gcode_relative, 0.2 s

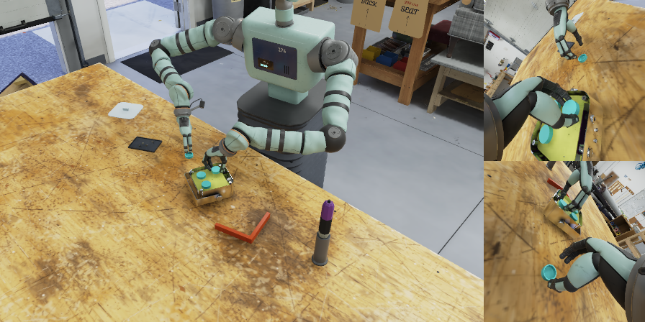R 412 -188 47, 1 1 -100, 77 64 2, 44, tips 13 11 105, 20 67 105, 5 68 106. L 484 -3 68, -1 -3 -100, -22 98 -3, 26, tips 13 -18 105, 20 -57 105, 6 -57 105. Base. Camera 1424 748 1026, -65 -45 -61, -56 83 0

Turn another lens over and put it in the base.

T1 G91 G1 X0.0 Y0.0 Z0.0 A0.0 B0.0 C0.0 S44.2
T2 G91 G1 X0.3 Y0.3 Z0.2 A0.2 B-0.4 C-2.8 S10.9
